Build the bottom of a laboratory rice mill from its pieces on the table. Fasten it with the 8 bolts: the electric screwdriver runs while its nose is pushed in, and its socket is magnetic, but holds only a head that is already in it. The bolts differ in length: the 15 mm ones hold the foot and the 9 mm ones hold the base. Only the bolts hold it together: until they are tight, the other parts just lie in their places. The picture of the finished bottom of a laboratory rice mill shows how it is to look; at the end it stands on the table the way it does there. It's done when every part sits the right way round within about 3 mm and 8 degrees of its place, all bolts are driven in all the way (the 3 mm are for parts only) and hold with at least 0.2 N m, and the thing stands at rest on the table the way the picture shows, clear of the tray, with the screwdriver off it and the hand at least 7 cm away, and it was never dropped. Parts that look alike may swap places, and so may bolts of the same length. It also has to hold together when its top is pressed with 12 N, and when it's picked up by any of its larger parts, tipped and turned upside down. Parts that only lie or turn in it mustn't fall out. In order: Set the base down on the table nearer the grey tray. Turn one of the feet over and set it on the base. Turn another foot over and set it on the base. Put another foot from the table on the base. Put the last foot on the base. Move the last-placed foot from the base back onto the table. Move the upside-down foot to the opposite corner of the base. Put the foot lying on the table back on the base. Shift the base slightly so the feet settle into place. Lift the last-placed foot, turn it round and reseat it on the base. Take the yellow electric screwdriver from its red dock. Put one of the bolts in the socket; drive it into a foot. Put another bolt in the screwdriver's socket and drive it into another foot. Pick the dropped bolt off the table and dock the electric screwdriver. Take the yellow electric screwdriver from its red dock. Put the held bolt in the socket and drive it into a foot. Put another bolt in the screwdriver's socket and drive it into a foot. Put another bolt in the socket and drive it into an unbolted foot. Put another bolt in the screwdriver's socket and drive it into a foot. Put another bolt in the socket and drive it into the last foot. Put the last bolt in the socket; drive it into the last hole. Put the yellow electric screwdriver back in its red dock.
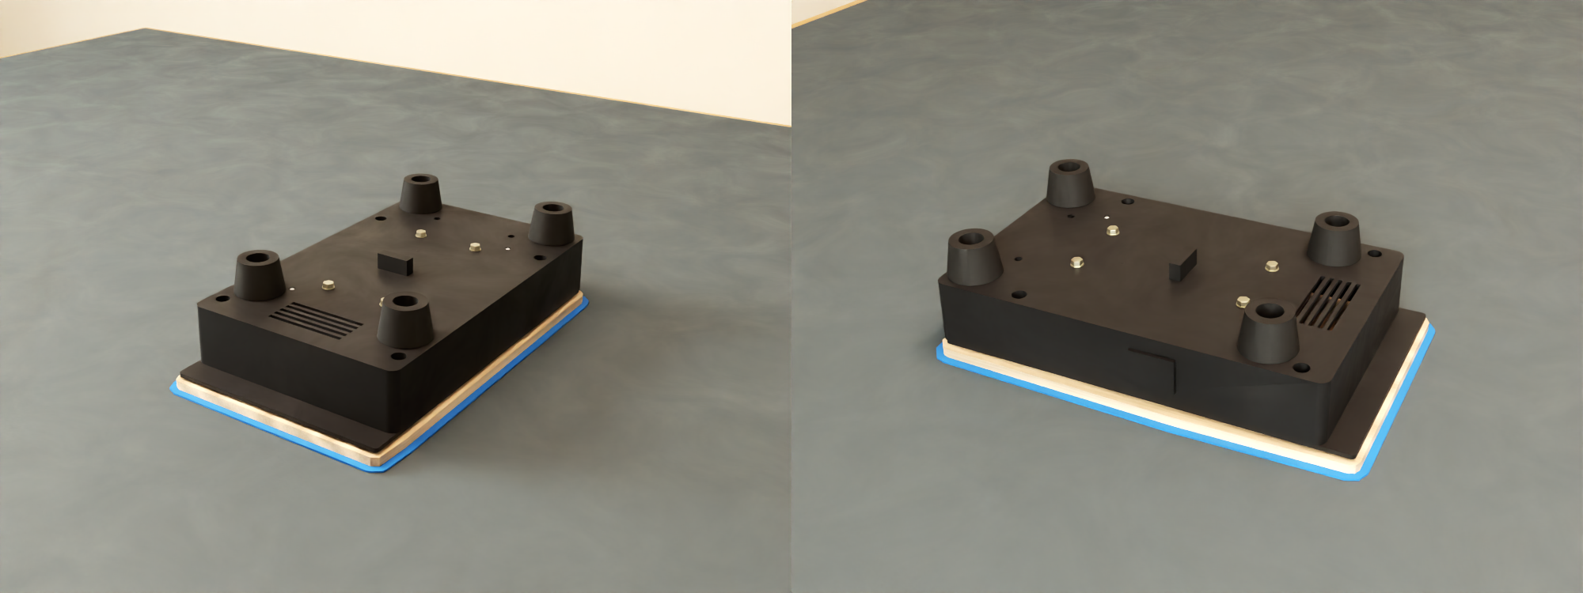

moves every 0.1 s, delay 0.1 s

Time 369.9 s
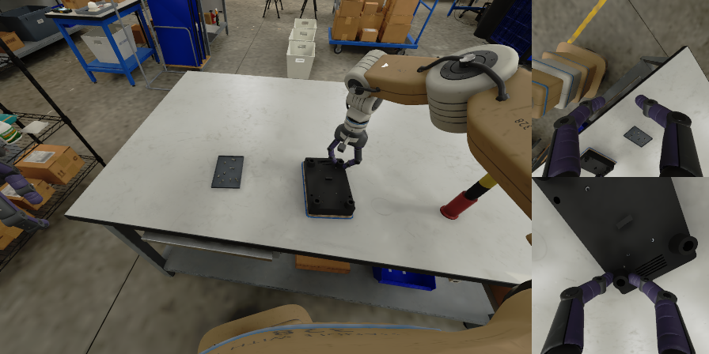C550 R561627374501600500421501561017t500483646i500517646e572537323 L406573298500600499434501575044t500530646i500470646e382492250 E485550

R501502495t500505498i500495498
Rt500504499i500494498
hold
hold
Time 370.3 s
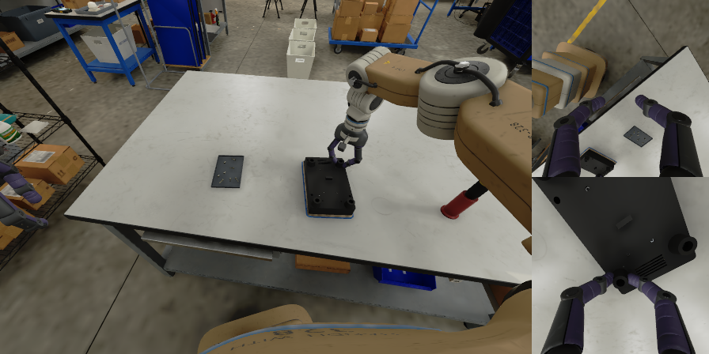C550 R561626374501600500421501561015t500484645i500516646e570540323 L406572298500600499434501575044t500530646i500470646e383492250 E485550

hold
hold
hold
hold
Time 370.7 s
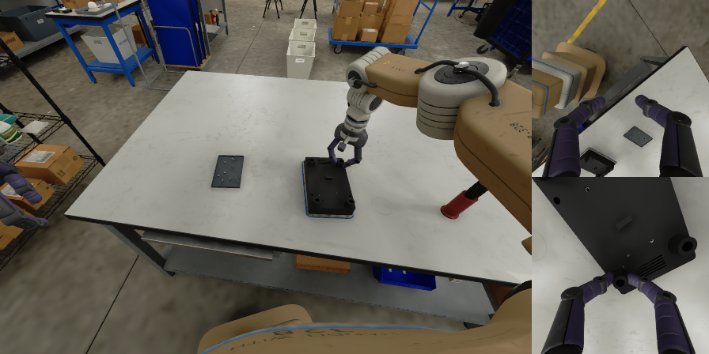C550 R561626374501600500421501561015t500484646i500516646e570540323 L406572298500600499434501575044t500530646i500470646e383492250 E485550

hold
hold
hold
hold
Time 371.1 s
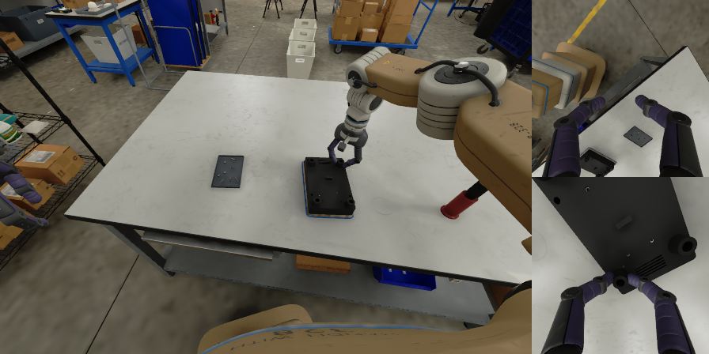C550 R561626374501600500421501561015t500484646i500516646e570540323 L406572298500600499434501575044t500530646i500470646e383492250 E485550

hold
hold
hold
hold
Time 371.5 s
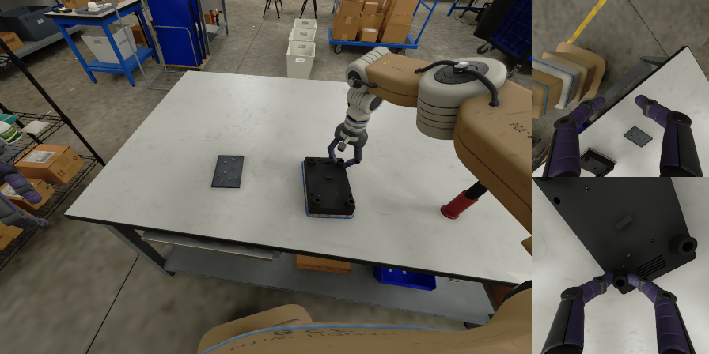C550 R561626374501600500421501561015t500484646i500516646e570540323 L406572298500600499434501575044t500530646i500470646e383492250 E485550

hold
hold
hold
hold
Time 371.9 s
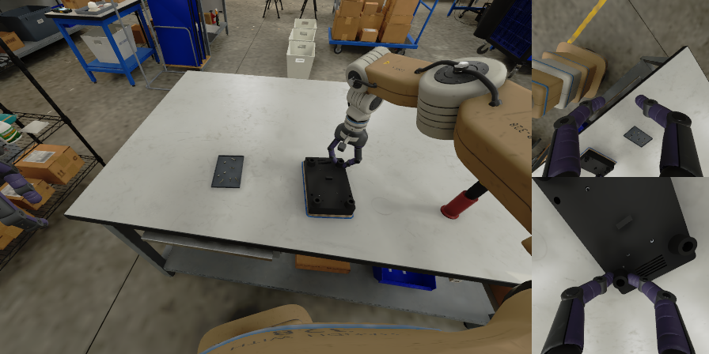C550 R561626374501600500421501561015t500484646i500516646e570540323 L406572298500600499434501575044t500530646i500470646e383492250 E485550

hold
hold
hold
hold
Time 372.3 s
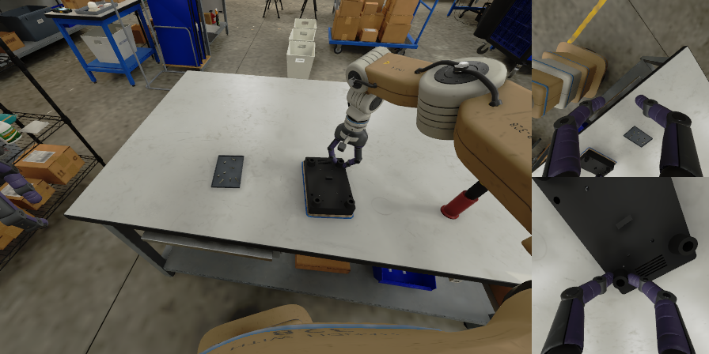C550 R561626374501600500421501561015t500484646i500516646e570540323 L406572298500600499434501575044t500530646i500470646e383492250 E485550

hold
hold
hold
hold
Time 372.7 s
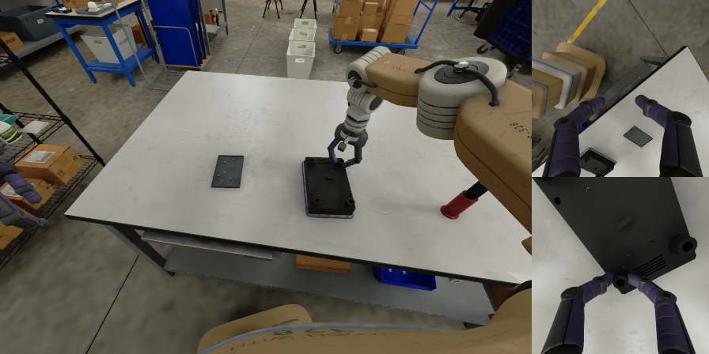C550 R561626374501600500421501561015t500484646i500516646e570540323 L406572298500600499434501575044t500530646i500470646e383492250 E485550

hold
hold
hold
hold
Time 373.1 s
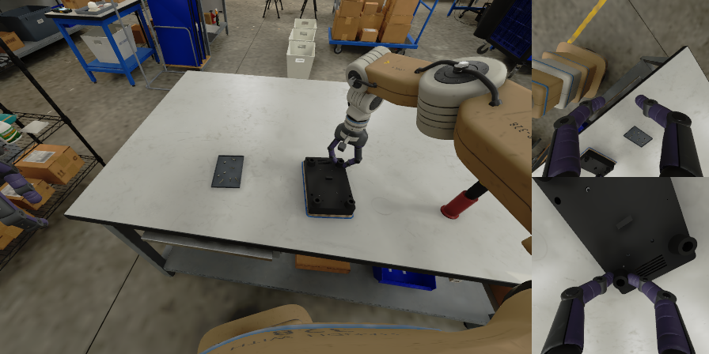C550 R561626374501600500421501561016t500484646i500516646e570540323 L406572298500600499434501575044t500530646i500470646e383492250 E485550

hold
hold
hold
hold
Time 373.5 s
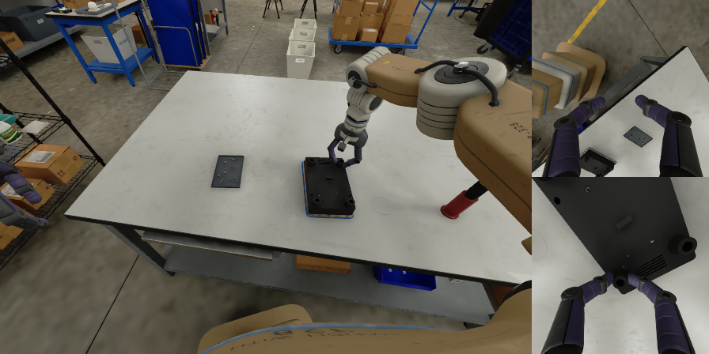C550 R561626374501600500421501561015t500484646i500516646e570540323 L406572298500600499434501575044t500530646i500470646e383492250 E485550

hold
hold
hold
hold
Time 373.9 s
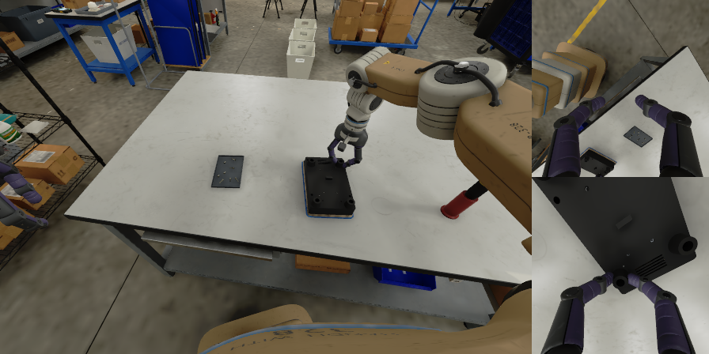C550 R561626374501600500421501561015t500484646i500516646e570540323 L406572298500600499434501575044t500530646i500470646e383492250 E485550

hold
hold
hold
hold
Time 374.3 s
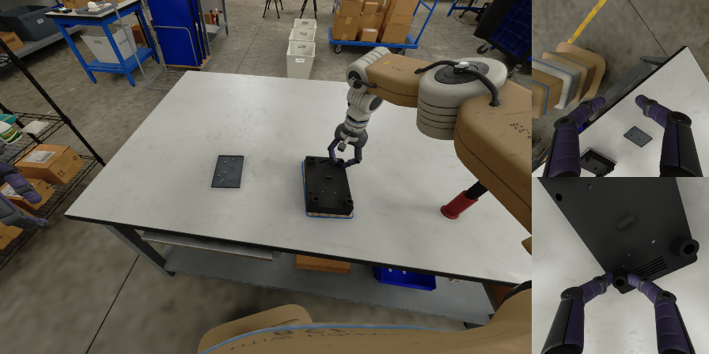C550 R561626374501600500421501561015t500483646i500515646e570540323 L406572298500600499434501575044t500530646i500470646e383492250 E485550

hold
hold
hold
hold
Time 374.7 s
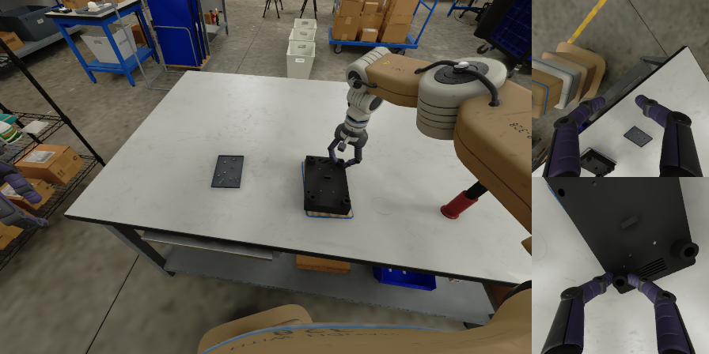C550 R561627374501600500421501561015t500483646i500515646e570540323 L406572298500600499434501575044t500530646i500470646e383492250 E485550

hold
hold
hold
hold
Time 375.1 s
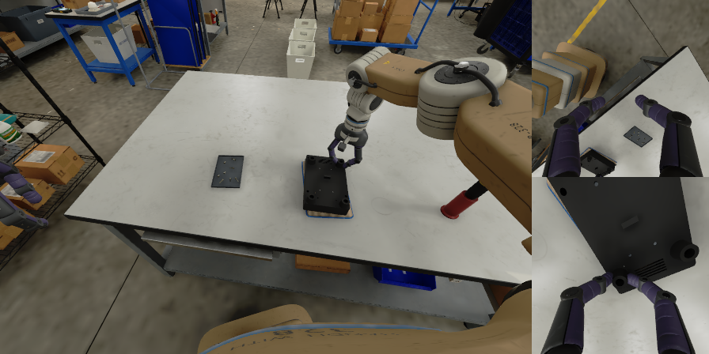C550 R561626374501600500421501561015t500483646i500515646e570540323 L406572298500600499434501575044t500530646i500470646e383492250 E485550

hold
hold
hold
hold
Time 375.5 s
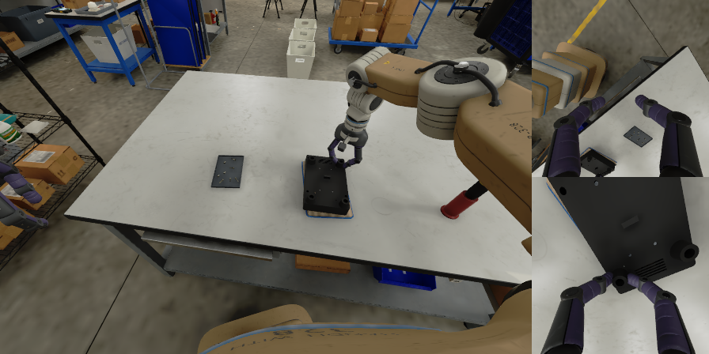C550 R561627374501600500421501561015t500483646i500515646e570540323 L406572298500600499434501575044t500530646i500470646e383492250 E485550

hold
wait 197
Rt500502499i500498499
Rt500499500i500501500
Rt500497500i500503500
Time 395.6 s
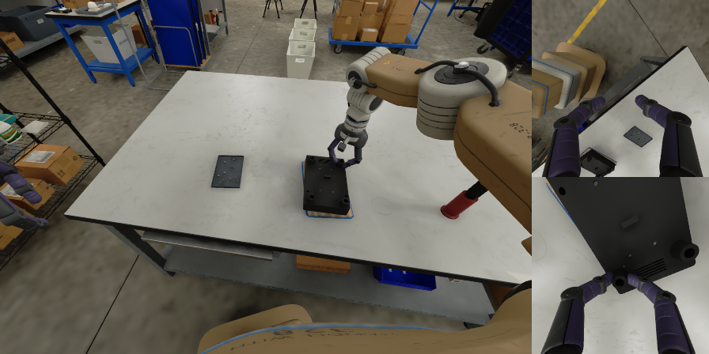C550 R561627374501600500421501562015t500484646i500515646e570540323 L406572298500600499434501575044t500530646i500470646e383492250 E485550

hold
hold
Ri500502500
Rt500487500i500514501
Rt500484500i500515501
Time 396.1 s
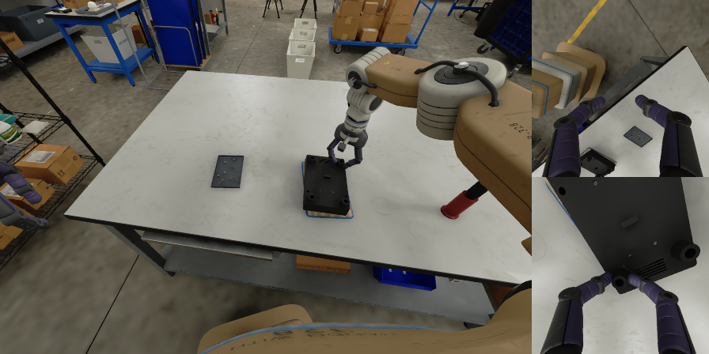C550 R561627374501600500421501562021t500481646i500518646e569541323 L406572298500600499434501575044t500530646i500470646e383492250 E485550

Rt500485500i500513501
R500498497t500497500
Rt500502500i500505500
Rt500504500i500503500
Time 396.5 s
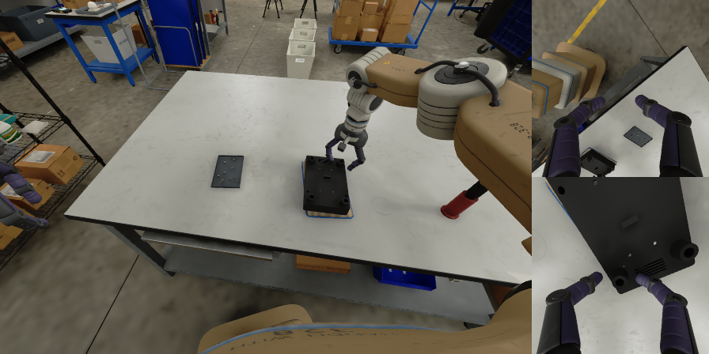C550 R561627374501600500421501562049t500466646i500532646e570540323 L406572298500600499434501575044t500530646i500470646e383492250 E485550

Ri500499500
Ri500497500
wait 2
R501495497
R501491497t500498500i500501500
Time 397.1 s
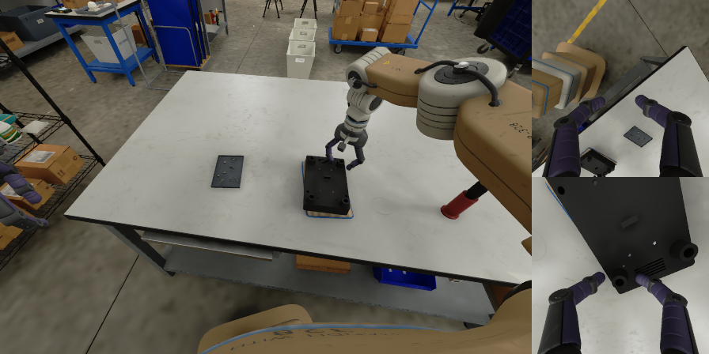C550 R561627374501600500421501562045t500469646i500531646e569540323 L406572298500600499434501575044t500530646i500470646e383492250 E485550

R500484496t500486500i500513500e506487500
R498477495500499500500t500483501i500516501
R494475491500494500500t500490500i500511500e510478499
R488479485500487500500t500486500i500516500 Le501498504
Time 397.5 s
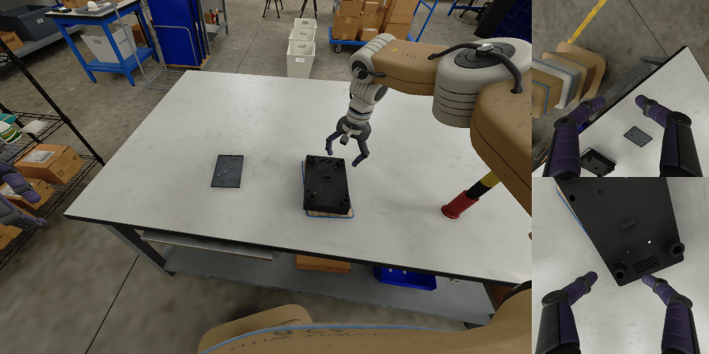C550 R561619374501600500420501560070t500455646i500542647e573535323 L406571297500600499434501575044t500530646i500470646e383492250 E485550

R483485476500480500500t500477500i500524500
R476489471499474501500t500468497i500533496
R476497471499474501500t500471493i500531492
R480503478499479500500t500482493i500520492
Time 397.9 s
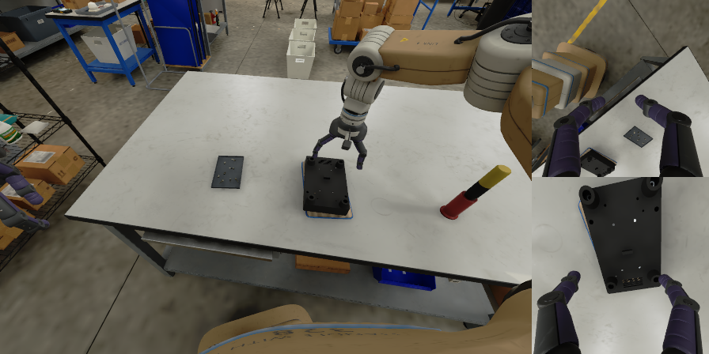C550 R552615364501600501405500532126t500426645i500571646e580527322 L406573298500600499434501575044t500530646i500470646e382492250 E485550

R488510486499487500500
R494517493499494500500t500497498
R498517497
R500512498t500500499
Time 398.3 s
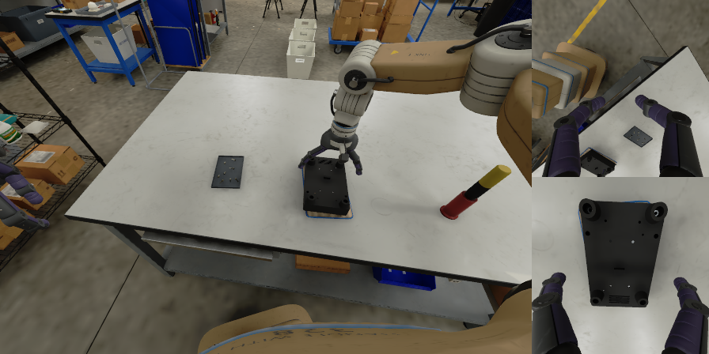C550 R547620360501600500401501516126t500414639i500586639e580529322 L406573298500600499434501575044t500530646i500470646e383492250 E485550

R501506498
R501501499
hold
hold
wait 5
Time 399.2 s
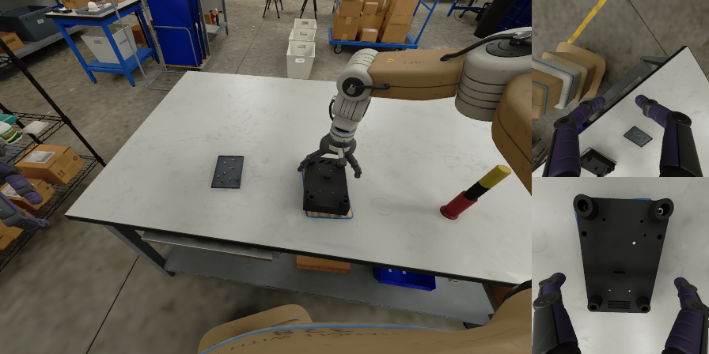C550 R548623360501600500401501516126t500414639i500586639e580531322 L406573298500600499434501575044t500530646i500470646e382492250 E485550

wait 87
R500501498
R500503498t500501501i500498501
R500506498t500503501i500493503
R500509498t500509504i500483507
R500510499t500519508i500468510
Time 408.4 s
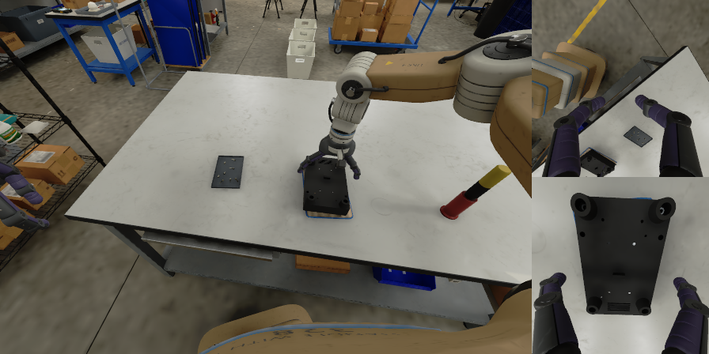C550 R547625359501600500401501516126t500415639i500584640e579532322 L406573298500600499434501575044t500530646i500470646e382492250 E485550

R500510499t500524508i500461508
R501509499t500496499i500510497
R502510497500500500500t500488496i500522494
R503514497t500486496
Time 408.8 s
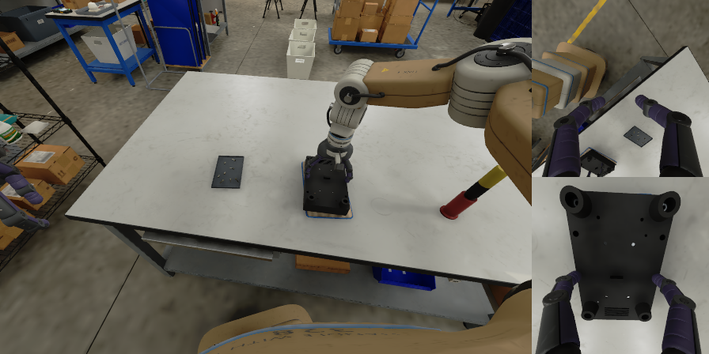C550 R547628360500600500401500516108t500433646i500558649e579535323 L406573298500600499434501575044t500530646i500470646e383492251 E485550

R501507500i500510497
Rt500499500i500501500
hold
hold
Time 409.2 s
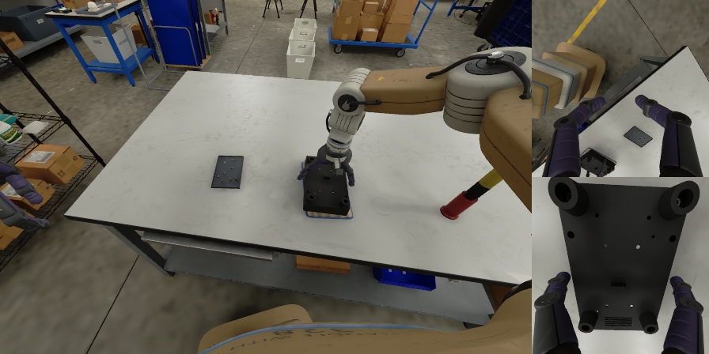C550 R547632359500600500401501516126t500419642i500582643e578537322 L406573298500600499434501575044t500530646i500470646e382492250 E485550

Rt500504502i500496502
hold
Rt500505502i500495502
Rt500506502i500490503
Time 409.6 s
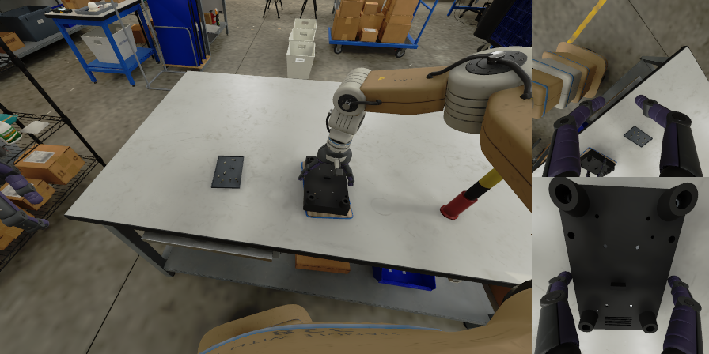C550 R547632359500600500401500516126t500422644i500578644e578537322 L406573298500600499434501575044t500530646i500470646e382492250 E485550

Rt500514505i500477507
Rt500499500i500501500
Ri500499500
Rt500501501i500493502
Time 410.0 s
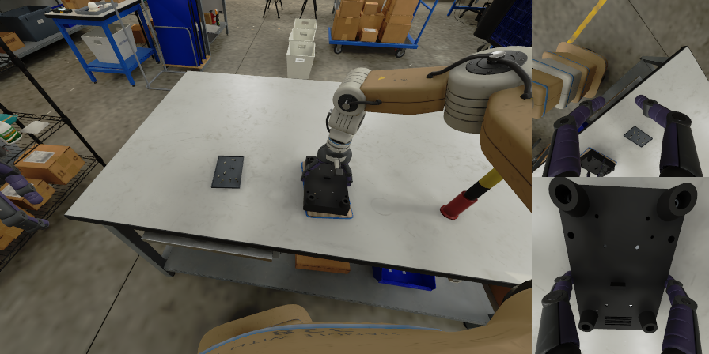C550 R547632360500600500401501516126t500426646i500572647e578537322 L406573298500600499434501575044t500530646i500470646e383492250 E485550

Rt500507503i500485504
Rt500513504i500477505
Rt500517505i500471505
Rt500529505i500453502
Rt500532505i500447501
Rt500533505i500447499
Rt500531505i500450500
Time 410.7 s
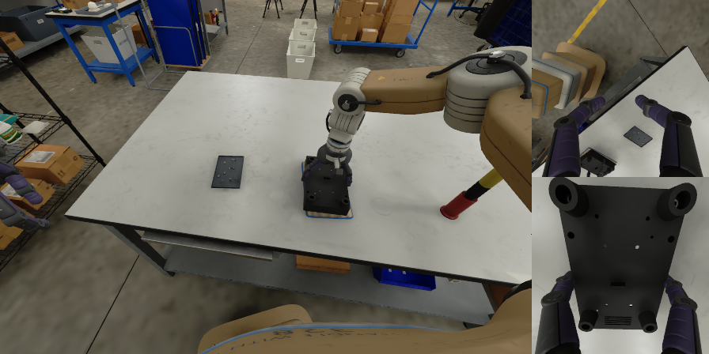C550 R547632360500600500401500516123t500429647i500568647e578537322 L406573298500600499434501575044t500530646i500470646e383492250 E485550

Rt500528505i500454501
Rt500525505i500458502
Rt500521505i500463503
Rt500519505i500466504
Rt500517505i500468504
Rt500516504i500470504
hold
Rt500518505i500469504
hold
Rt500517505
Rt500518505
Ri500467504
Rt500519505
Ri500466504
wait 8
R501500498
R502500498500499500500
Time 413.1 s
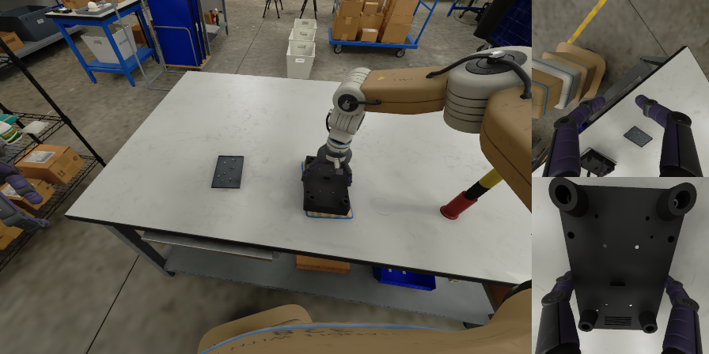C550 R547632360501600500401501516124t500428647i500568647e578537322 L406573298500600499434501575044t500530646i500470646e383492250 E485550

hold
R502500498500498500500
hold
R502500497500498500500
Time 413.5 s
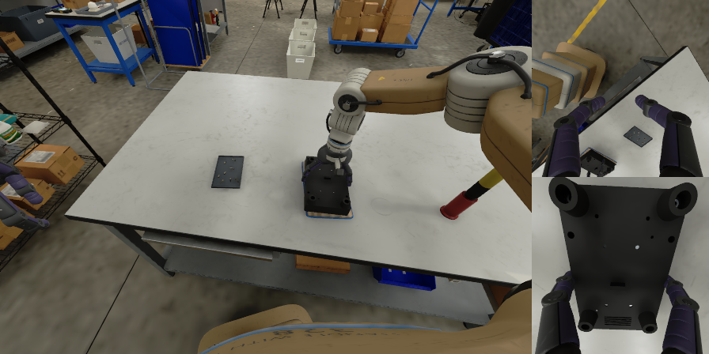C550 R548632359501600500401501514124t500428647i500568647e578537322 L406573298500600499434501575044t500530646i500470646e383492250 E485550

R502500497500498500500
R502500497500498500500
R502500497500498501500t500518505
R502500497500498501500
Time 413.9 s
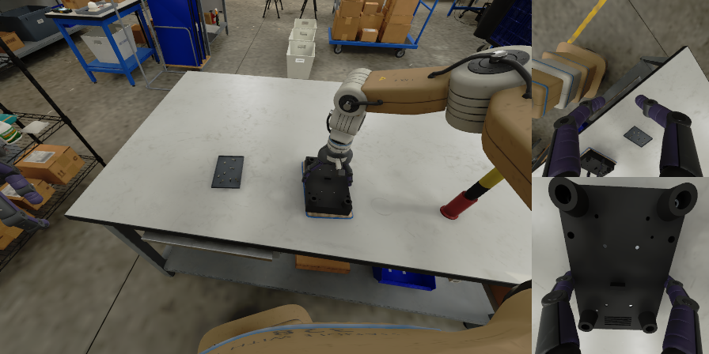C550 R548632359501600500401501511124t500428647i500568647e579537322 L406573298500600499434501575044t500530646i500470646e383492250 E485550

R502500497500497500500i500465504
hold
R502500497500498500500
R502500497500498500500
